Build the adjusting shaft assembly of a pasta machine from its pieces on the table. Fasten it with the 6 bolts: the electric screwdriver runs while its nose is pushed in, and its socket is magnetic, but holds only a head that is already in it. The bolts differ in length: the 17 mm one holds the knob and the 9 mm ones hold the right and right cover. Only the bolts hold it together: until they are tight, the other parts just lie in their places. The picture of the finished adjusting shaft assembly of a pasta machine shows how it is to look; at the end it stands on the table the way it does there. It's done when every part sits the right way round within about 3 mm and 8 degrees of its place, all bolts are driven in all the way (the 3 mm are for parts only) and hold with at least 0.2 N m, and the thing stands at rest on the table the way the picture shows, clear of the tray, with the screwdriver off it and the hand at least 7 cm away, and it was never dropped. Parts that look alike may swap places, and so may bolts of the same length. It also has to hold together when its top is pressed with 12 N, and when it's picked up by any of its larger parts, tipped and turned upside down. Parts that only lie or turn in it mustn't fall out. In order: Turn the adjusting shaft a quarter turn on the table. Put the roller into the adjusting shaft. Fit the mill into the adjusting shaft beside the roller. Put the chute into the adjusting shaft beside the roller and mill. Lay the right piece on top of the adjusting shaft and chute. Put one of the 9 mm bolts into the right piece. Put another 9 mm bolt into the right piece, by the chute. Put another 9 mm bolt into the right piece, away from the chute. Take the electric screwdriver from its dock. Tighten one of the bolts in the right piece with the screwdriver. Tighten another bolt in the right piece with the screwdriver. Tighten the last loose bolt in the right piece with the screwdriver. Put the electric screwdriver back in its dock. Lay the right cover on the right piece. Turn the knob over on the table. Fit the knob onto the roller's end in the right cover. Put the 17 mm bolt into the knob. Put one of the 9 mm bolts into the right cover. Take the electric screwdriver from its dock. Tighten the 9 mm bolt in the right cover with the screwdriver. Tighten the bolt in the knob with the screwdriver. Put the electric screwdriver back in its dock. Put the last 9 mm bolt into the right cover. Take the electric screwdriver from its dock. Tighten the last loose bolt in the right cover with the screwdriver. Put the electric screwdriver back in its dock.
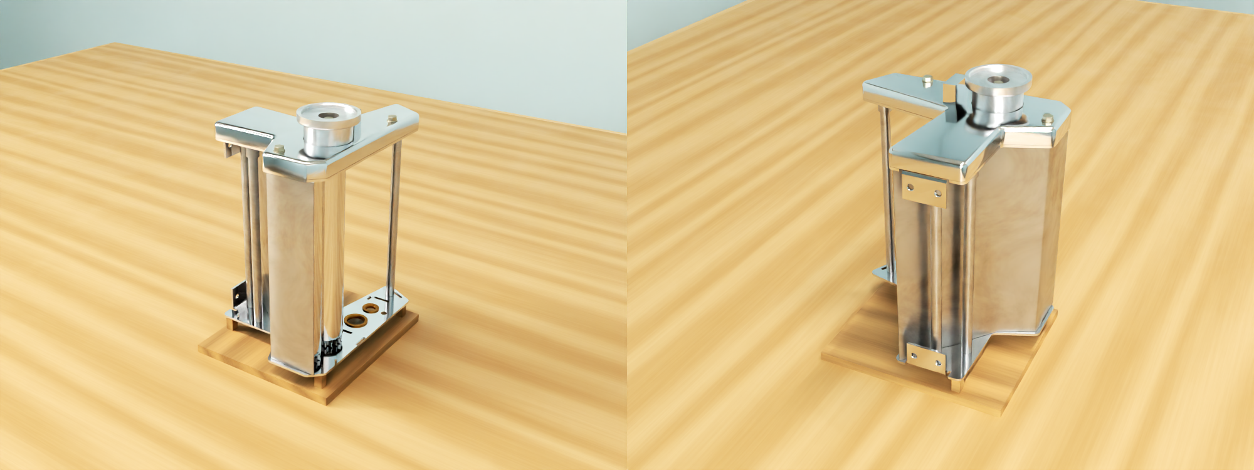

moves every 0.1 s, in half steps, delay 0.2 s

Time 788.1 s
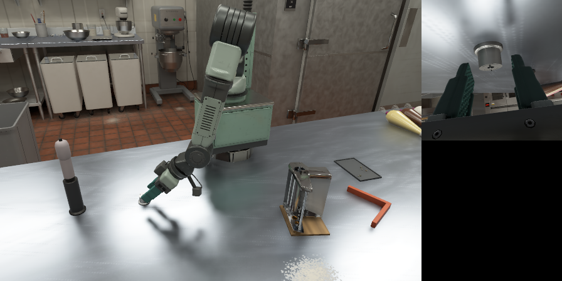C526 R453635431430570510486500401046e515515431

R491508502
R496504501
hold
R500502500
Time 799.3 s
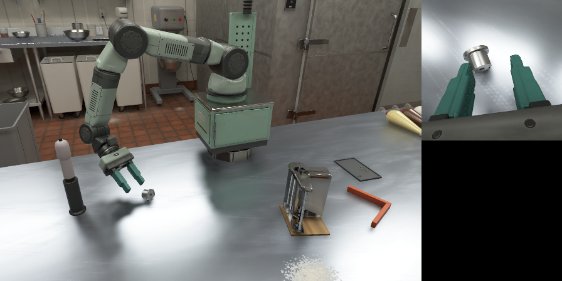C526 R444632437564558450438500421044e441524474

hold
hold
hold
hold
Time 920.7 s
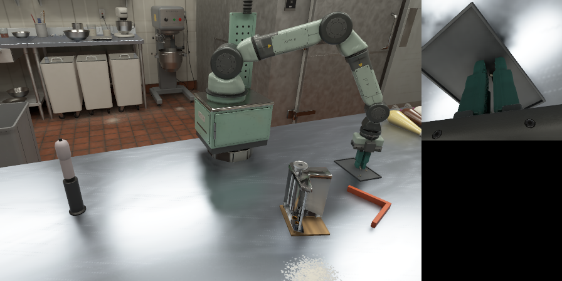C526 R650642486499600500598501481011e604518501

hold
hold
hold
hold
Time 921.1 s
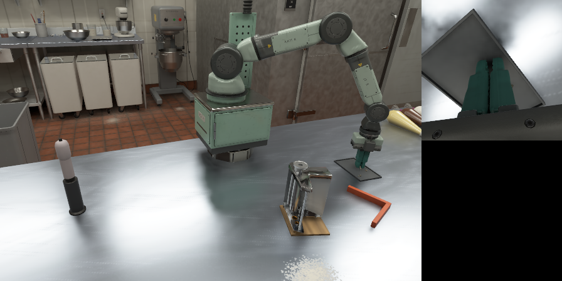C526 R650642487499600500598501481006e604518502

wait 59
R500496500
R499488498502502499500
R495476494
R487464482507504499500
R477454470513508500500
R465448456520512499500
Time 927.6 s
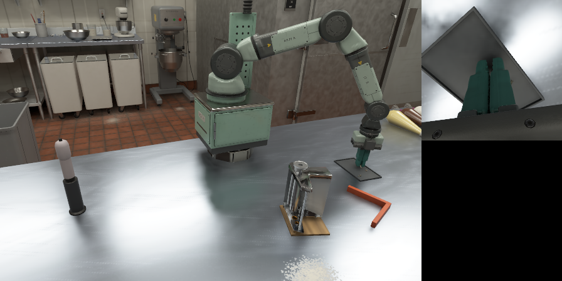C526 R649640487500600500598500480006e603515502

R456446448524514498500
R449448443526516496500
R448448442527516495500
R444448443526518494500
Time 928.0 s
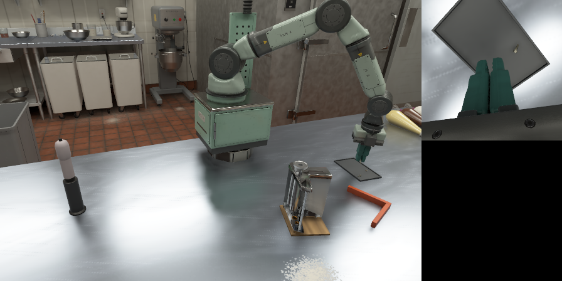C526 R643629479501599513596502472006e595506487

R442448444526518491500
R439450444526516491500
R438450445526516491500
R438452448525518489500
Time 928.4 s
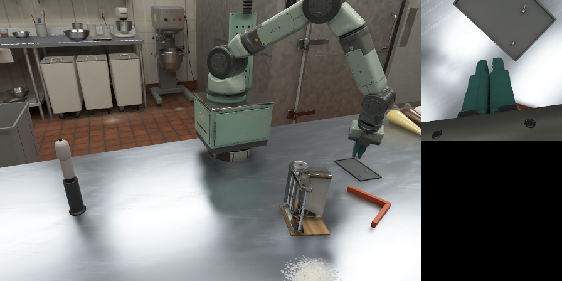C526 R631618467510595531592504460006e579498469

R436452447524518485500
R436452449525518484500
R435450451524518482500
R434452456521518482500
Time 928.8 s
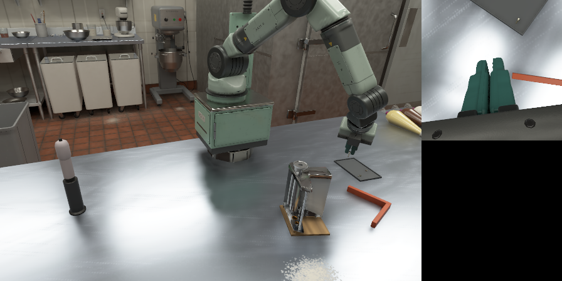C526 R617607455523586546586504450006e561493456

R431454456521520482500
R430456457522520479500
R429458460522520476500
R429462463520520478500
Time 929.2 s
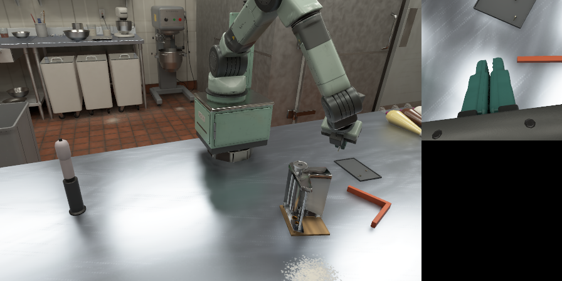C526 R603597445541573555578502438006e541490449

R426468466520522478500
R427476467517522477500
R429488469517522477500
R426498471516522476500
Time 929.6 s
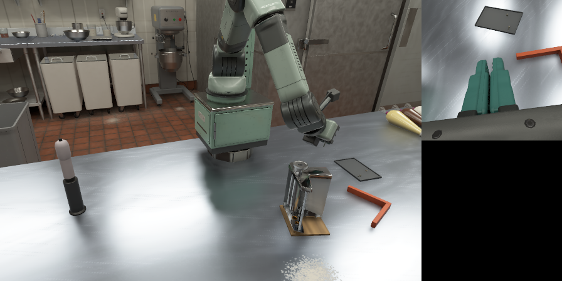C526 R587588437562555556567500426006e523491445

R427504476516524476500
R427508478515524477500
R432508482513522478500
R438506482512520480500
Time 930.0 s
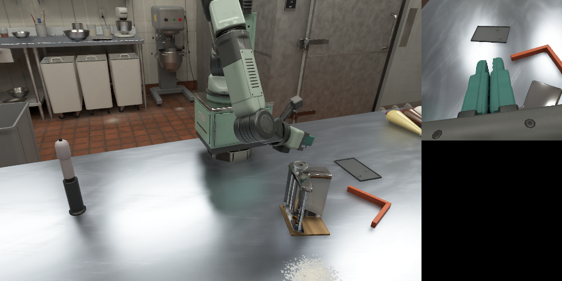C526 R571587430579536549553499415006e505497441

R454504486508516485500
R468504490505512490500
R483502496503506495500
R493500498
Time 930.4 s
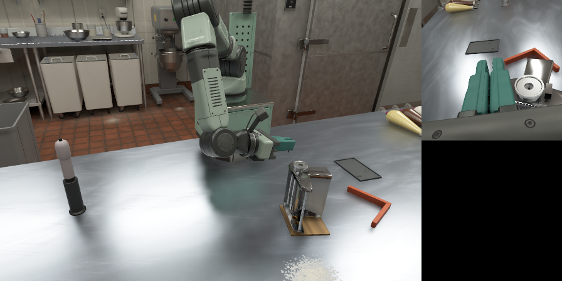C526 R559588427590520539540499408006e492504440

hold
hold
hold
hold
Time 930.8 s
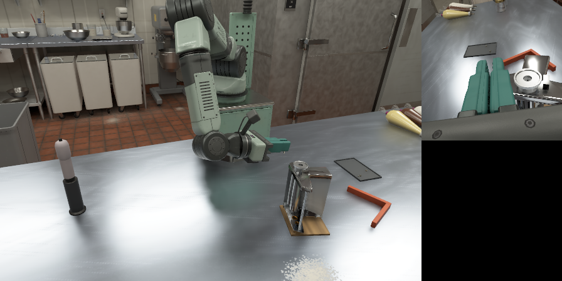C526 R557588426591518537538500407006e490506440

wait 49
R502500499
R506502495
R512502490
R520504480
R525506474
R529508473
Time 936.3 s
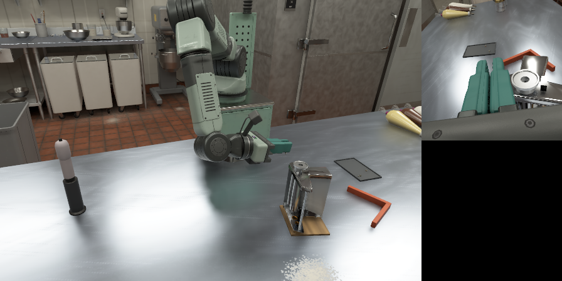C526 R558588425591518537538500407006e491506439

R528512474
R523512481
R517512489
R509510495
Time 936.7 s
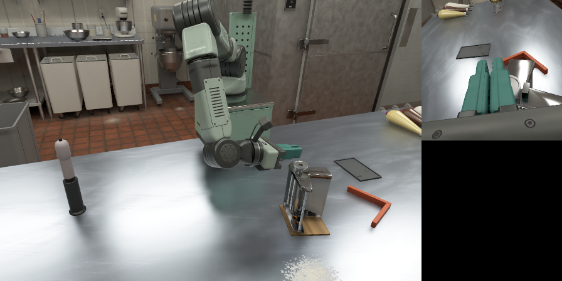C526 R564590419591518537538500407006e494510436

R503506497
hold
R500502500
hold
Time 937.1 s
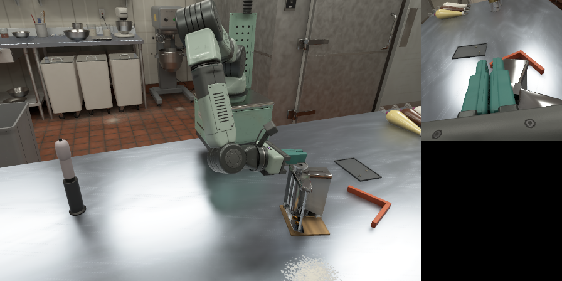C526 R566592418591518537538500407006e495512435

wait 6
R500502500
R500504500
R500504500
R500504500
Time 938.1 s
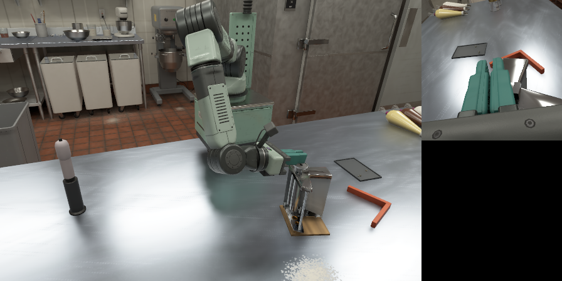C526 R566593418591518537538500407006e495512435

R500504500
R500504500
R502504499
R502506499
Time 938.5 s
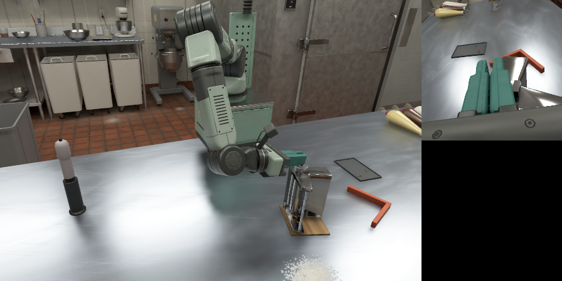C526 R566594418591518537538500407006e495513435

R500500500
hold
hold
hold
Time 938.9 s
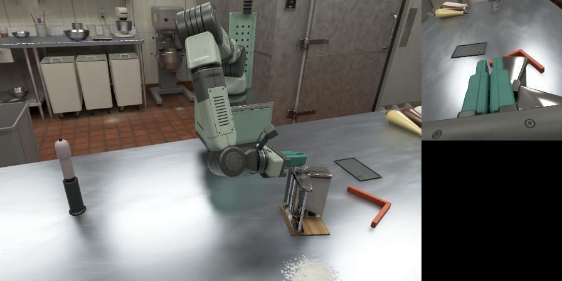C526 R566594417591517537538500407006e495514434

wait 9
R500502500
hold
R503504500
hold
R501502502
R501500502
R501502502
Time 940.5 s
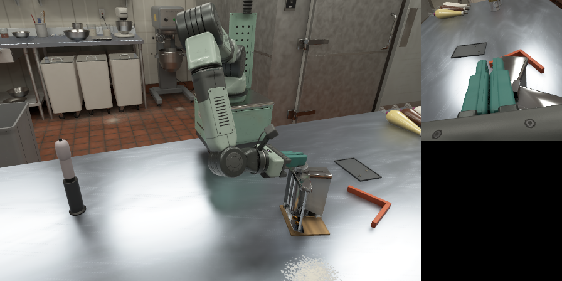C526 R566594418591517537538500407006e496514434

R503502500
hold
hold
R500502500
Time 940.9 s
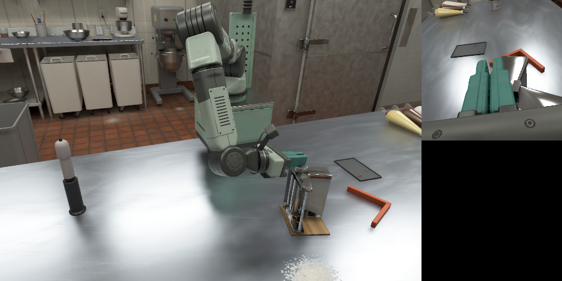C526 R567594418591518537538500407006e496514434

hold
hold
R499502498
hold
hold
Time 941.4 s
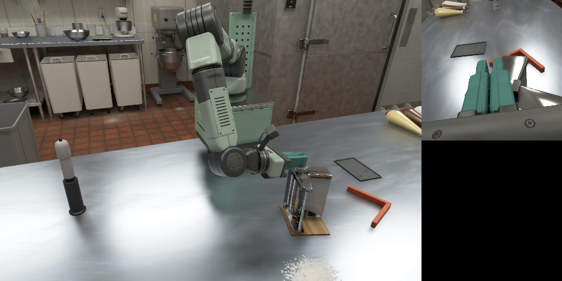C526 R567595418591518537538500407006e496514434

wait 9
R501502502
R501504502
R500504500
hold
R500500500
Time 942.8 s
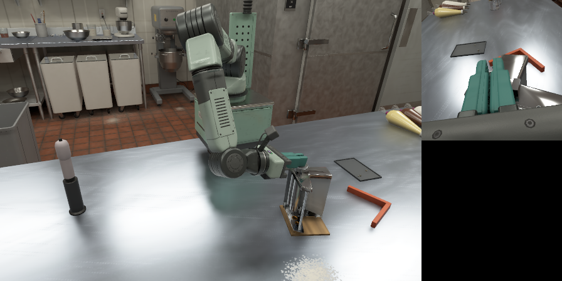C526 R567595418591518537538500407006e496515434

hold
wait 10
R498500501
R500502503
hold
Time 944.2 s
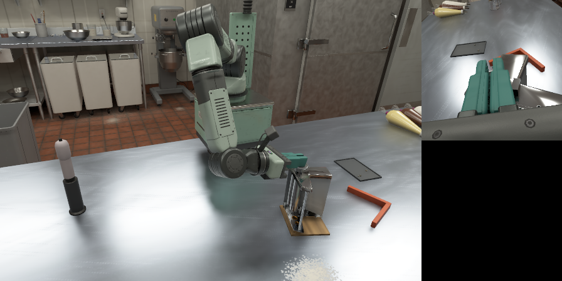C526 R567595418591518537538500407006e496515434

hold
R500502503
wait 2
R498502501
hold
R500500500
hold
R500502500
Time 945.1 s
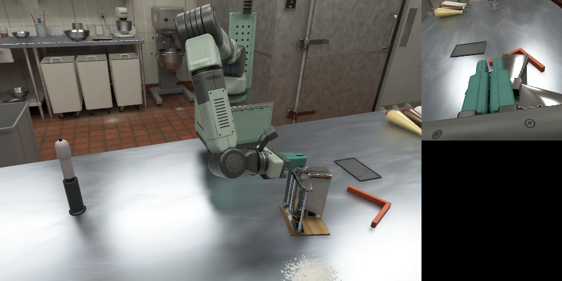C526 R567595418591517537538500407006e495515434

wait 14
R500500500500500500514
R500500500500500500505
hold
hold
hold
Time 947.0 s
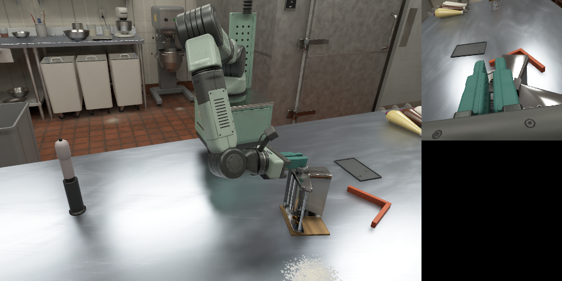C526 R567595418591517537538500407016e496515434

R501498502
R501492502
R500482500
R500476500
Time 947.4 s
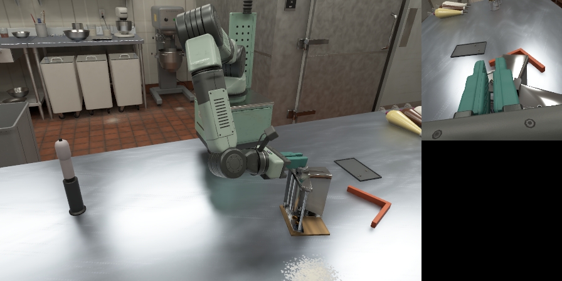C526 R567595418591517537538500407011e496515434

R500472500
R500472503
R498476501
R500482500
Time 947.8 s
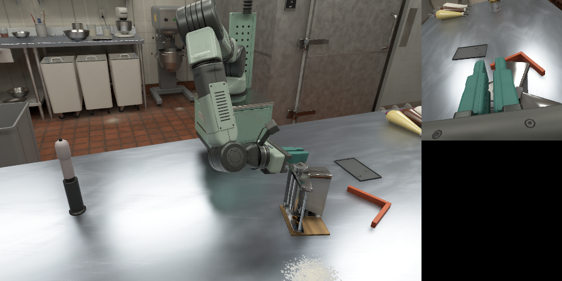C526 R567591418591517537538500407011e496511436

R500488500
R500496500
hold
hold
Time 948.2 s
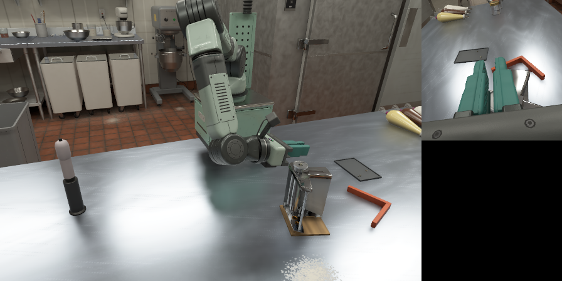C526 R567587418591518537538500407011e496507437

hold
hold
hold
hold
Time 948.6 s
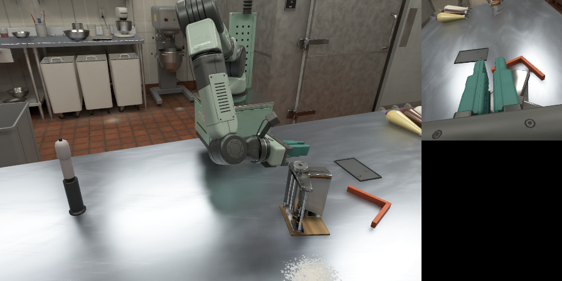C526 R567587418591517537538500407011e496507437

hold
hold
hold
hold
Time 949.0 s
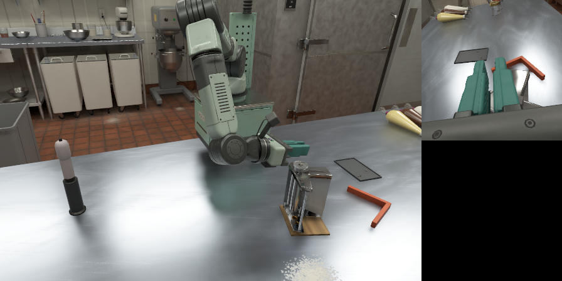C526 R567587418591517537538500407011e496507437

hold
hold
hold
hold
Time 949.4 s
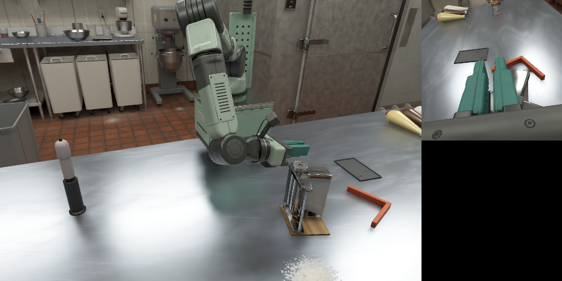C526 R567587418591517537538500407011e496507437

hold
hold
hold
hold
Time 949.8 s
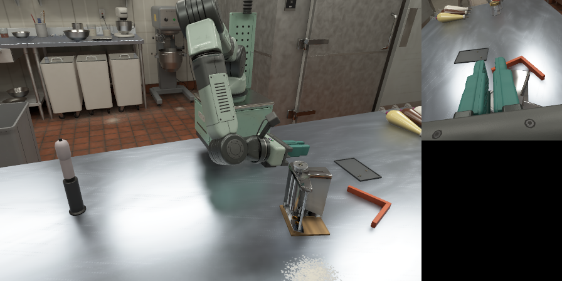C526 R567587418591517537538500407011e496507437

hold
hold
hold
hold
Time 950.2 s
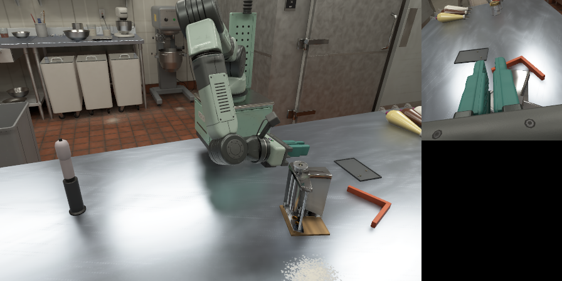C526 R567587418591517537538500407011e496507437

hold
hold
hold
hold
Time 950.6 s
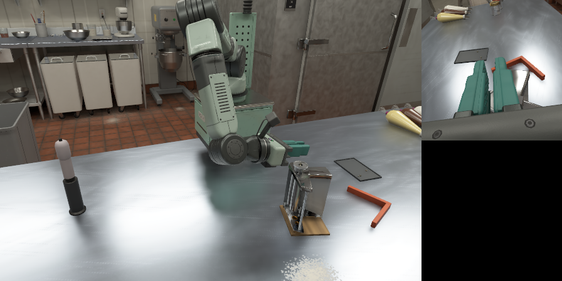C526 R567587418591517537538500407011e496507437

hold
hold
hold
hold
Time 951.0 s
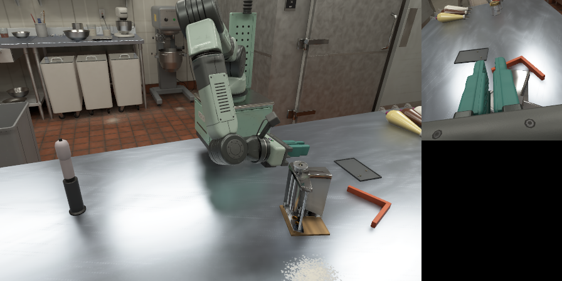C526 R567587418591517537538500407011e496507437

hold
hold
hold
hold
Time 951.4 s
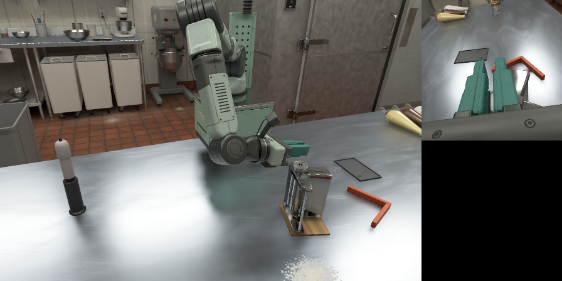C526 R567587418591517537538500407011e496507437

hold
hold
hold
hold
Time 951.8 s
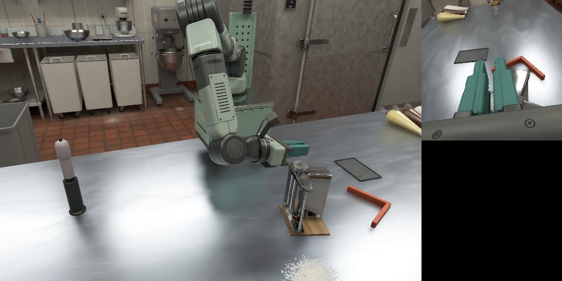C526 R567587418591517537538500407011e496507437

hold
hold
hold
hold
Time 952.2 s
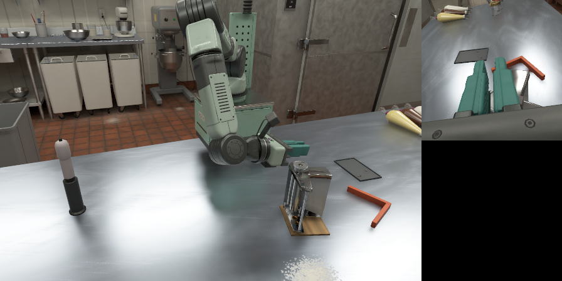C526 R567587418591517537538500407011e496507437

hold
hold
hold
hold
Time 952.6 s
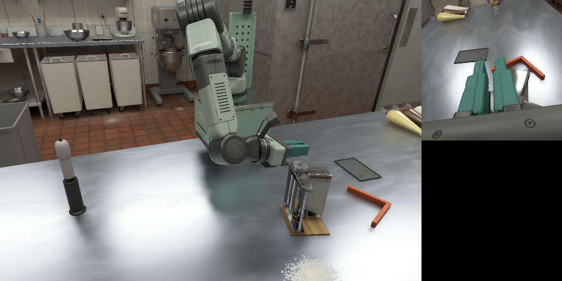C526 R567587418591517537538500407011e496507437

hold
hold
hold
hold
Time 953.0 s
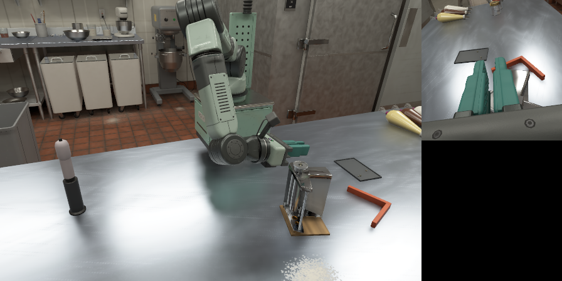C526 R567587418591517537538500407011e496507437

hold
hold
hold
hold
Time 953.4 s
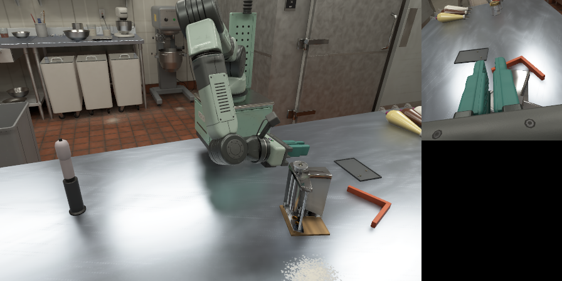C526 R567587418591517537538500407011e496507437

hold
hold
hold
hold
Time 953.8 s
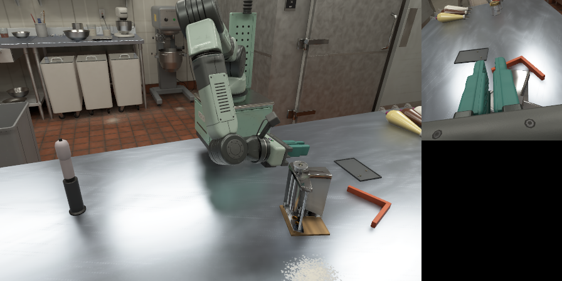C526 R567587418591517537538500407011e496507437

hold
hold
hold
hold
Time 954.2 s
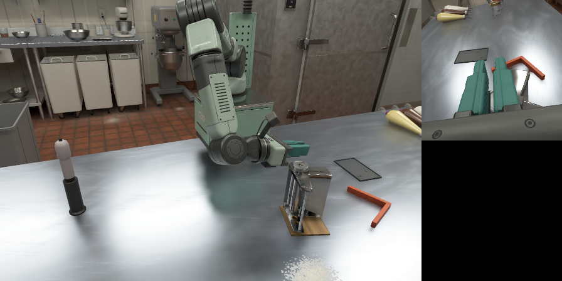C526 R567587418591517537538500407011e496507437

hold
hold
hold
hold
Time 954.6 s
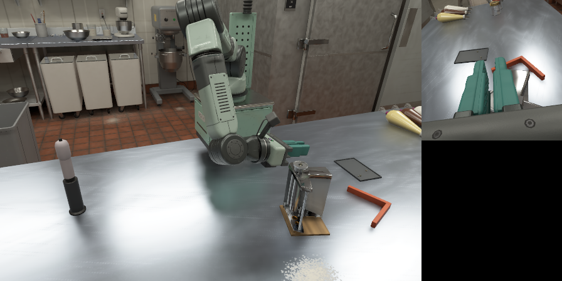C526 R567587418591517537538500407011e496507437

hold
hold
hold
hold
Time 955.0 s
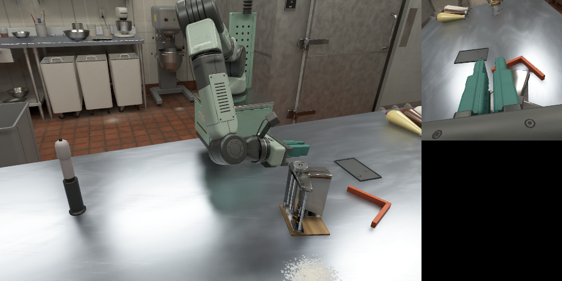C526 R567587418591517537538500407011e496507437

hold
hold
hold
hold
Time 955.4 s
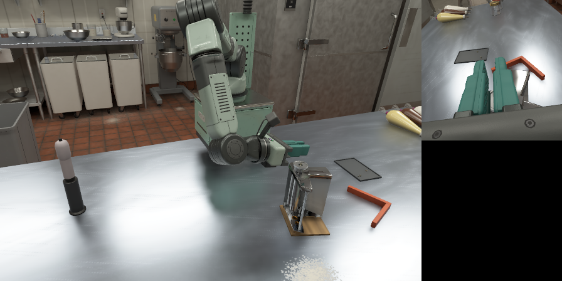C526 R567587418591517537538500407011e496507437

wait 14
R500500500500500500513
R503500500
R503500500500500503500
R513502502501498507500
